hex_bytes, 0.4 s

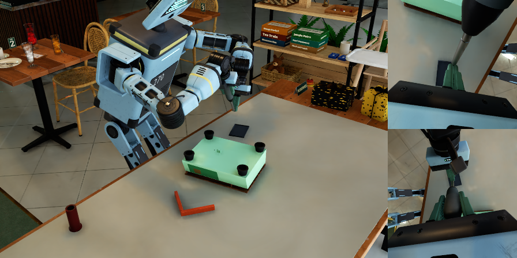R 126 780 1656, 22 87 45, 93 -5 -37, 32. L 166 910 1734, -16 93 -33, -90 0 44, 0. Base. Camera 1060, -2 51 86, 100 4 0

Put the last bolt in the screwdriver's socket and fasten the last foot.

8088157FE8077F5B9DFFF800800800800800800FFF800800800
